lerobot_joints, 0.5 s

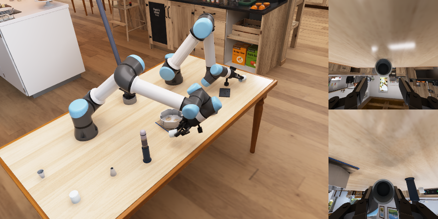R joints 24 51 57 59 104 -12, 573 -111 85, -57 -51 -65, 66 -75 1, 43. L joints -28 38 136 222 132 -149, 488 685 63, 17 85 -50, -98 19 -1, 66. Camera 1403 -985 1093, -59 56 -58, 72 69 -8
{"right_j1.pos": 23.7, "right_j2.pos": 50.7, "right_j3.pos": 56.9, "right_j4.pos": 59.2, "right_j5.pos": 103.7, "right_j6.pos": -11.6, "right_grip.pos": 50, "left_j1.pos": -28.4, "left_j2.pos": 37.6, "left_j3.pos": 136.4, "left_j4.pos": 221.6, "left_j5.pos": 131.9, "left_j6.pos": -148.5, "left_grip.pos": 77}

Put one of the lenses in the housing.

{"right_j1.pos": 25.4, "right_j2.pos": 33.1, "right_j3.pos": 76.7, "right_j4.pos": 82.3, "right_j5.pos": 99.1, "right_j6.pos": -16.3, "right_grip.pos": 35, "left_j1.pos": -28.4, "left_j2.pos": 37.6, "left_j3.pos": 136.4, "left_j4.pos": 221.5, "left_j5.pos": 132.0, "left_j6.pos": -148.5, "left_grip.pos": 77}
